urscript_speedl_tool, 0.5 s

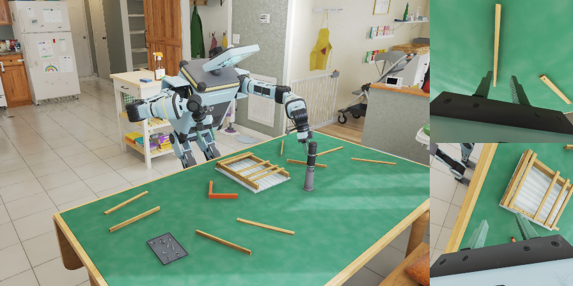R -39 621 1602, 29 94 16, 93 -25 -25, 60. L 508 733 1687, 27 95 -16, 48 1 88, 38. Base. Camera 804, 0 37 93, 100 0 0

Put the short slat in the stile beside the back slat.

speedl(in_tool([0.000, 0.000, 0.000, 0.00, 0.00, 0.00]), a=5) # right
rq_move(115) # right
speedl(in_tool([0.008, -0.033, 0.059, -0.08, 0.02, -0.20]), a=5) # left
rq_move(167) # left
set_base([0.000, 0.000, 0.000])
